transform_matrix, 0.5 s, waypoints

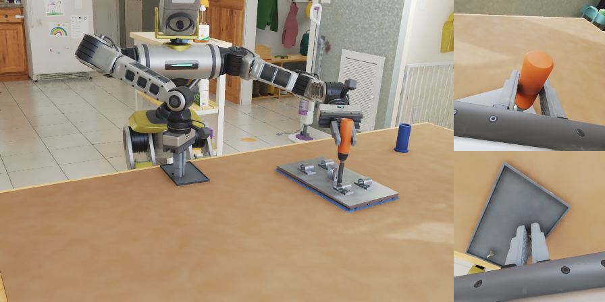R 511 -113 775, 0 0 -100, 76 -65 0, 8. L 732 265 914, 87 -31 -38, -34 -94 0, 30. Base. Camera 1709 -435 1285, -88 34 -34, 34 94 4
right matrix: 0.646 0.763 0.002 0.511 0.763 -0.646 0.002 -0.113 0.003 0.001 -1.000 0.775; gripper: 0.008
left matrix: 0.362 -0.336 0.870 0.732 -0.131 -0.942 -0.309 0.265 0.923 -0.002 -0.385 0.914; gripper: 0.030
base: 0.000 0.000 0.000

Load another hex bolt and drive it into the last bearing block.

right matrix: 0.646 0.763 -0.001 0.510 0.763 -0.646 0.001 -0.106 0.000 -0.002 -1.000 0.783; gripper: 0.006
left matrix: 0.365 -0.336 0.868 0.733 -0.129 -0.942 -0.310 0.264 0.922 0.001 -0.387 0.904; gripper: 0.020
